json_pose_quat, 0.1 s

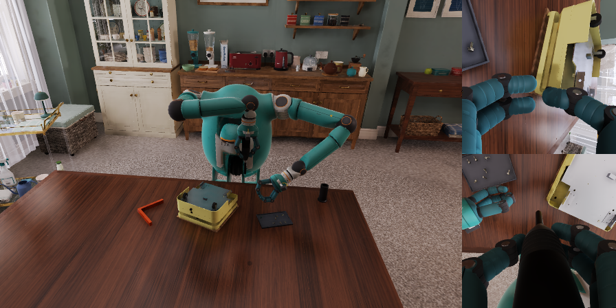R 341 69 302, -1 -3 -100, 9 -100 3, 22, tips 0 -20 146, 12 20 146, -12 19 147. L 359 133 92, 32 -80 -51, -6 -56 83, 5, tips 0 12 129, 12 -10 131, -12 -11 130. Base. Camera 1551 108 922, -89 -8 -46, -9 100 1
{"right": {"position": [0.341, 0.069, 0.302], "rotation": [0.017, 0.999, 0.043, -0.006], "gripper": 0.022, "thumb": [0.000, -0.020, 0.146], "index": [0.012, 0.020, 0.146], "middle": [-0.012, 0.019, 0.147]}, "left": {"position": [0.359, 0.133, 0.092], "rotation": [0.468, 0.868, 0.051, 0.159], "gripper": 0.005, "thumb": [0.000, 0.012, 0.129], "index": [0.012, -0.010, 0.131], "middle": [-0.012, -0.011, 0.130]}, "base": [0.000, 0.000, 0.000]}

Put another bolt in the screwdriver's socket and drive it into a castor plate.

{"right": {"position": [0.375, 0.038, 0.302], "rotation": [0.018, 0.999, 0.044, -0.006], "gripper": 0.008, "thumb": [0.000, 0.011, 0.130], "index": [0.012, -0.006, 0.134], "middle": [-0.012, -0.006, 0.135]}, "left": {"position": [0.381, 0.144, 0.093], "rotation": [0.377, 0.912, 0.128, 0.101]}}
